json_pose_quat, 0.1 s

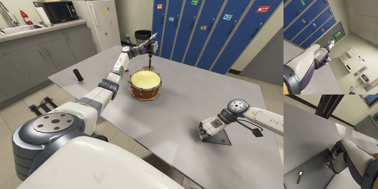R 469 -157 9, 0 0 -100, -82 57 0, 5, tips 18 33 106, 18 61 108, 7 43 74, -10 40 66, -21 39 60. L 727 295 321, 0 -99 10, -99 -2 -16, 0, tips 66 -95 80, 21 -38 70, 5 -36 68, -11 -33 67, -27 -38 70. Base. Head 32 48. Camera 117 43 566, 57 36 -74, 54 -84 0
{"right": {"position": [0.469, -0.157, 0.009], "rotation": [0.000, -0.462, 0.887, 0.001], "gripper": 0.005, "thumb": [0.018, 0.033, 0.106], "index": [0.018, 0.061, 0.108], "middle": [0.007, 0.043, 0.074], "ring": [-0.010, 0.040, 0.066], "little": [-0.021, 0.039, 0.060]}, "left": {"position": [0.727, 0.295, 0.321], "rotation": [0.481, 0.433, -0.511, 0.566], "gripper": 0.000, "thumb": [0.066, -0.095, 0.080], "index": [0.021, -0.038, 0.070], "middle": [0.005, -0.036, 0.068], "ring": [-0.011, -0.033, 0.067], "little": [-0.027, -0.038, 0.070]}, "base": [0.000, 0.000, 0.000], "head": [0.566, 0.831]}

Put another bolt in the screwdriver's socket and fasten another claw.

{"right": {"middle": [0.007, 0.044, 0.074]}, "left": {"position": [0.726, 0.294, 0.321], "rotation": [0.479, 0.434, -0.513, 0.565], "thumb": [0.064, -0.096, 0.080], "index": [0.022, -0.038, 0.066], "middle": [0.005, -0.039, 0.064], "ring": [-0.011, -0.036, 0.062], "little": [-0.028, -0.039, 0.068]}}
